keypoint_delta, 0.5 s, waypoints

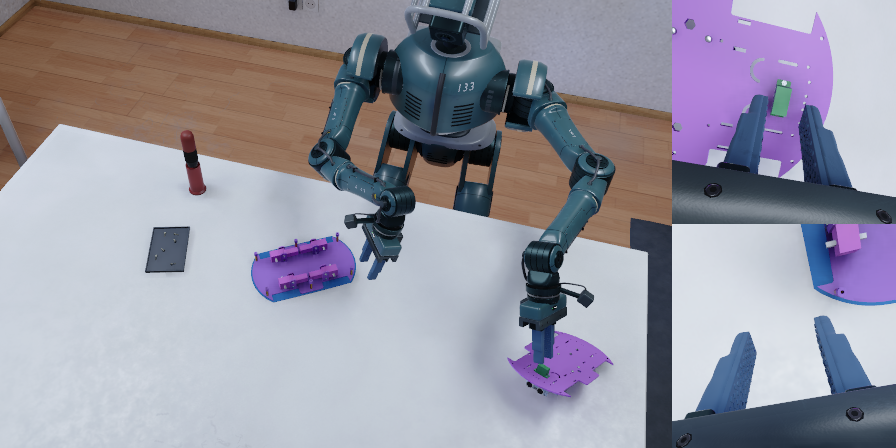R 79 1283 1025, -27 96 -9, -30 0 95, 46. L 430 1252 767, 6 81 -58, -71 -38 -60, 26. Base. Camera 1378, 0 74 67, 100 0 0

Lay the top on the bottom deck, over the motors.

R500500500500500500500500500 L503524486499500500500500500
